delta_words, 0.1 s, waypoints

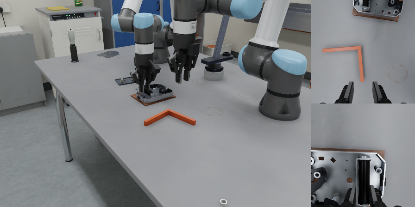R -49 441 1079, -1 100 -1, -81 -1 -59, 20. L 93 326 900, 0 100 0, 75 0 66, 32. Camera 498, 0 44 90, 100 1 0

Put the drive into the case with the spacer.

R right 0 tipaway 0 close 11 L right 0 tipaway 0
